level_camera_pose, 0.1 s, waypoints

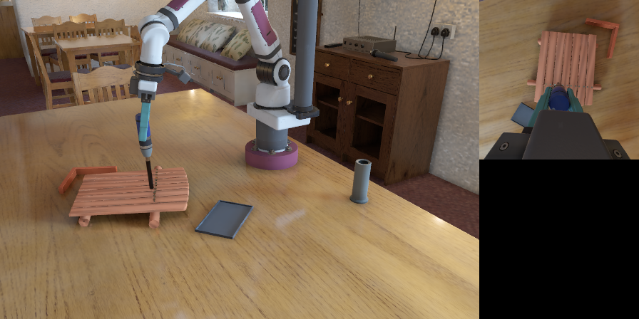R -241 352 954, -20 98 -2, -13 -1 99, 30. Camera 550, -1 41 91, 100 1 0
R440588488480598498487499599030

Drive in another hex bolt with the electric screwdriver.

R440588488480598498487499599020
